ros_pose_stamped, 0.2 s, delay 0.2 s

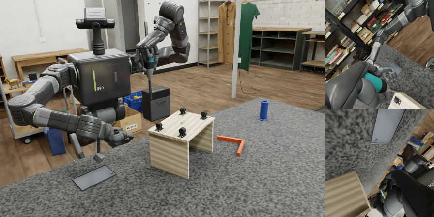R 517 -90 144, 9 97 -22, -76 -7 -65, 1, tips 17 35 106, 18 59 108, 7 44 74, -9 40 66, -21 39 60. L 503 8 408, 3 -1 -100, 18 98 0, 28, tips 15 -20 124, 24 -63 125, 6 -63 125, -11 -43 56, -22 -42 51. Base. Camera 1324 -484 600, -78 52 -35, 57 82 -4
right_pose: {position: {x: 0.5169, y: -0.0900, z: 0.1442}, orientation: {x: -0.695, y: 0.353, z: 0.230, w: 0.582}}
right_gripper: {position: 0.0014}
right_thumb: {thumb_x: 0.0175, thumb_y: 0.0347, thumb_z: 0.1064}
right_index: {index_x: 0.0183, index_y: 0.0585, index_z: 0.1080}
right_middle: {middle_x: 0.0066, middle_y: 0.0437, middle_z: 0.0739}
right_ring: {ring_x: -0.0095, ring_y: 0.0401, ring_z: 0.0659}
right_little: {little_x: -0.0209, little_y: 0.0386, little_z: 0.0596}
left_pose: {position: {x: 0.5031, y: 0.0085, z: 0.4082}, orientation: {x: 0.089, y: 0.996, z: -0.002, w: 0.015}}
left_gripper: {position: 0.0276}
left_thumb: {thumb_x: 0.0148, thumb_y: -0.0203, thumb_z: 0.1238}
left_index: {index_x: 0.0237, index_y: -0.0627, index_z: 0.1252}
left_middle: {middle_x: 0.0063, middle_y: -0.0630, middle_z: 0.1253}
left_ring: {ring_x: -0.0106, ring_y: -0.0430, ring_z: 0.0563}
left_little: {little_x: -0.0221, little_y: -0.0416, little_z: 0.0506}
base: {forward: 0.0000, left: 0.0000, turn_left: 0.000}

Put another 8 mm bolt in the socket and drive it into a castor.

right_pose: {position: {x: 0.5245, y: -0.0840, z: 0.1206}, orientation: {x: -0.796, y: 0.115, z: 0.102, w: 0.586}}
right_gripper: {position: 0.0013}
right_thumb: {thumb_x: 0.0175, thumb_y: 0.0356, thumb_z: 0.1069}
right_index: {index_x: 0.0184, index_y: 0.0585, index_z: 0.1080}
right_middle: {middle_x: 0.0065, middle_y: 0.0437, middle_z: 0.0740}
right_ring: {ring_x: -0.0095, ring_y: 0.0404, ring_z: 0.0661}
right_little: {little_x: -0.0204, little_y: 0.0388, little_z: 0.0590}
left_pose: {position: {x: 0.5031, y: 0.0090, z: 0.4091}, orientation: {x: 0.088, y: 0.996, z: -0.001, w: 0.015}}
left_gripper: {position: 0.0126}
left_thumb: {thumb_x: 0.0152, thumb_y: -0.0453, thumb_z: 0.1168}
left_index: {index_x: 0.0217, index_y: -0.0508, index_z: 0.1212}
left_middle: {middle_x: 0.0059, middle_y: -0.0531, middle_z: 0.1213}
left_ring: {ring_x: -0.0103, ring_y: -0.0431, ring_z: 0.0561}
left_little: {little_x: -0.0216, little_y: -0.0415, little_z: 0.0510}
base: {forward: 0.0000, left: 0.0001, turn_left: 0.000}
